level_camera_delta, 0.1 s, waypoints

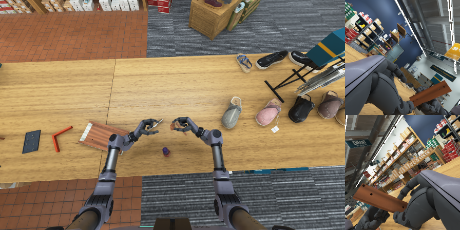R 15 721 216, -98 16 -10, -13 -21 97, 12, tips 15 27 124, 22 65 125, 5 45 63, -12 43 55, -28 40 51. L -95 723 207, 100 0 -1, -1 26 -97, 26, tips 15 -18 124, 23 -74 126, 5 -43 74, -11 -40 66, -27 -38 60. Base. Head 0 69. Camera 1645, 0 93 36, 100 0 0

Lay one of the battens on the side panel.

R489495500499511517488t503513496i499488496m500500500r500500500l500500500 L500500500500500500500t500500500i501500500m500500499r500500499l500500499 B500500500 E501500
